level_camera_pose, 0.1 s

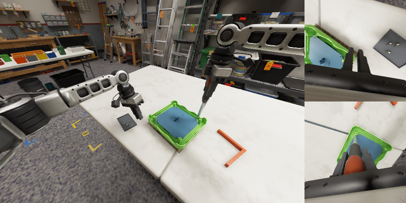R 244 239 379, 0 100 0, -15 0 -99, 35. L -66 373 353, 33 93 -18, -76 37 54, 11. Base. Head -6 38. Camera 469, 0 62 79, 100 0 0
R561560345500600500485500401035 L484593338533593482424537554011 B500500500 E500500

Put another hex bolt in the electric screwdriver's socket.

R561560345500600500485500401000 L476594341521597488435523573011
